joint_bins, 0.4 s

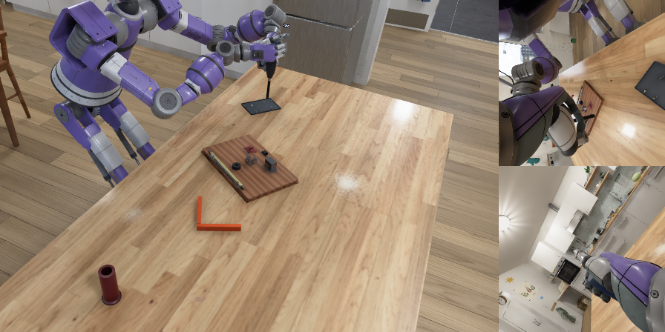R joints 82 -6 -60 90 -22 -46 149, 580 260 1107, 35 94 8, 94 -35 2, 0, tips 66 95 80, 22 42 81, 5 40 79, -11 37 76. L joints 68 45 -4 91 94 -100 -118, 543 280 975, 65 -29 -70, 53 83 15, 0, tips 18 -40 106, 19 -53 107, 6 -45 63, -10 -43 55. Torso joints 382. Base. Camera 1054 -1205 1717, -28 74 -62, 91 41 8

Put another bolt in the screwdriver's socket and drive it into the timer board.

128 128 128 128 128 128 128 0 128 128 128 128 128 128 128 128 128 128 128 128 127 141 128 154 145 137 115 0 128 128 128 128 128 128 128 128 128 128 128 128 128 128 128 128
